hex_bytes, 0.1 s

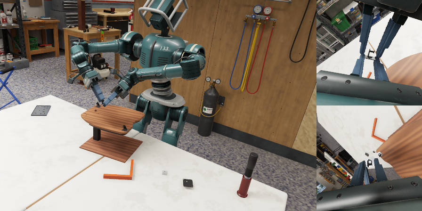R -219 472 1065, 55 75 -37, -34 60 72, 26. L -197 492 1062, -56 50 -66, -34 58 74, 24. Base. Camera 808, 4 41 91, 100 -10 0

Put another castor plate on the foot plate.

7FF80080780380780AFFF800800800800800800E1E800800800
